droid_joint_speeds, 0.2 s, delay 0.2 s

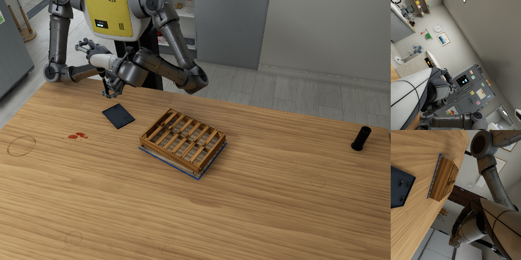R joints 33 12 -74 120 -33 -66 -17, 501 140 932, 97 -1 -24, 2 100 6, 0, tips 19 45 122, 20 56 123, 7 49 68, -11 46 60. L joints 32 40 -3 118 142 -66 46, 444 105 1168, -80 -57 17, -59 80 -10, 0, tips 25 -82 121, 25 -85 102, 5 -35 63, -13 -33 58. Torso joints 667. Base. Camera 1395 764 1816, -66 -18 -73, -25 97 -1

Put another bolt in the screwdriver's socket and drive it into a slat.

[0.01, 0.00, 0.02, 0.02, 0.03, -0.02, -0.02, 1.00, 0.000, 0.000, 0.000, 0.000, 0.000, 0.000, 0.000, 0.000, 0.000, 0.000, 0.000, 0.000, 0.00, 0.00, 0.00, 0.00, 0.00, 0.00, 0.00, 1.00, 0.000, 0.000, 0.000, 0.000, 0.000, 0.000, 0.000, 0.000, 0.000, 0.000, 0.000, 0.000, 0.000, 0.000, 0.000, 0.00]
